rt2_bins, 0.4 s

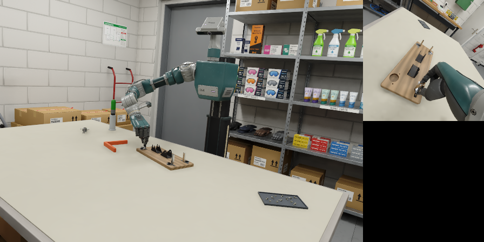R 491 -86 57, -10 8 -99, 27 96 5, 0, tips 15 35 124, 16 57 126, 6 44 65, -10 42 57, -21 41 52. Base. Camera 1478 867 420, -79 -59 -18, -61 79 9

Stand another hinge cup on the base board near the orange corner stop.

0 124 129 124 123 107 128 255 128 128 128 128 128 128 128 128 128 128 128 128 128 128 128 128 128 128
